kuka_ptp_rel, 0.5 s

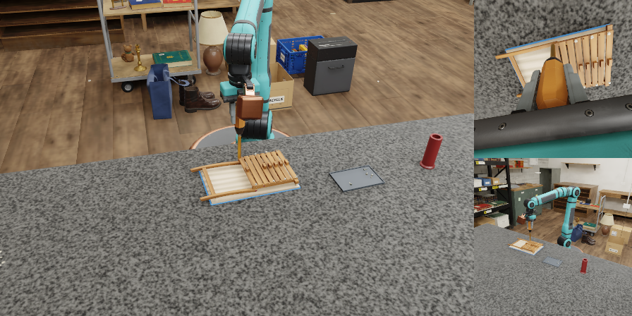R joints 41 -12 113 0 78 -26, 417 -312 182, 0 0 -100, 27 96 0, 31. Base. Camera 1378 -928 855, -69 43 -58, 53 85 0

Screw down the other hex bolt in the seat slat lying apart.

PTP_REL {A1 -0.07, A2 -0.39, A3 -2.39, A4 0.01, A5 2.76, A6 0.08}
GRIP(21.3)
